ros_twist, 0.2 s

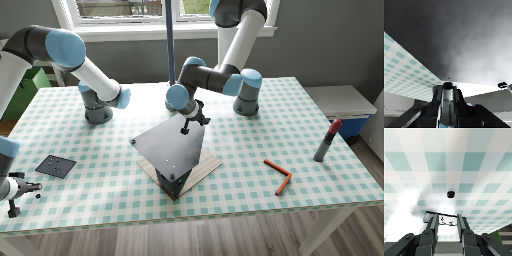R 569 -565 831, -58 -1 -81, 1 -100 1, 33. L 354 115 939, -46 38 -81, -64 -77 0, 16. Camera 1165 -8 1638, -74 7 -67, 9 100 1

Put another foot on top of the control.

right_twist: {linear: {x: 0.000, y: 0.000, z: 0.000}, angular: {x: 0.00, y: 0.00, z: 0.00}}
right_gripper: {position: 0.033}
left_twist: {linear: {x: 0.002, y: 0.001, z: -0.004}, angular: {x: 0.00, y: 0.00, z: 0.00}}
left_gripper: {position: 0.009}
